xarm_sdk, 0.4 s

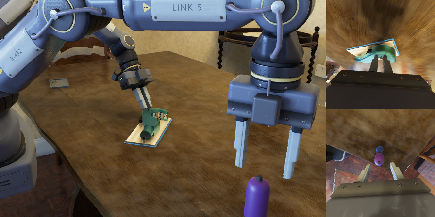R 362 -707 240, 0 -1 -100, 50 -86 0, 58. L 564 -13 58, 6 -60 -80, 97 22 -9, 13. Base. Camera -16 -1023 511, 50 78 -37, 84 -54 1
right.set_servo_cartesian([362.3, -706.6, 239.6, 179.9, 0.3, 30.2])
right.set_gripper_position(447)
left.set_servo_cartesian([563.7, -12.9, 57.5, -173.6, 36.7, 106.6])
left.set_gripper_position(101)
base.move(0.0, 0.0, 0.0)

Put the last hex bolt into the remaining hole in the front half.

right.set_servo_cartesian([362.2, -706.6, 239.5, 179.8, 0.3, 30.2])
left.set_servo_cartesian([563.5, -11.7, 64.6, -173.7, 36.8, 106.6])
